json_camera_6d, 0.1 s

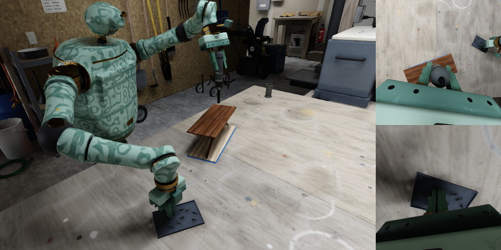R -54 282 710, 6 87 48, 65 -40 65, 1. L 126 -229 866, 27 95 13, -85 30 -44, 31. Base. Camera 601, -6 -87 -48
{"right": {"position": [-0.054, 0.282, 0.710], "rotation": [-0.758, -0.277, 0.591, 0.650, -0.400, 0.646], "gripper": 0.001}, "left": {"position": [0.126, -0.229, 0.866], "rotation": [0.459, -0.003, -0.888, -0.847, 0.298, -0.439], "gripper": 0.031}, "base": [0.000, 0.000, 0.000]}

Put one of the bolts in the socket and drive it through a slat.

{"right": {"position": [-0.054, 0.282, 0.710], "rotation": [-0.758, -0.276, 0.591, 0.650, -0.401, 0.646], "gripper": 0.000}, "left": {"position": [0.126, -0.230, 0.866], "rotation": [0.459, -0.003, -0.888, -0.847, 0.298, -0.439], "gripper": 0.000}, "base": [0.000, 0.000, 0.000]}
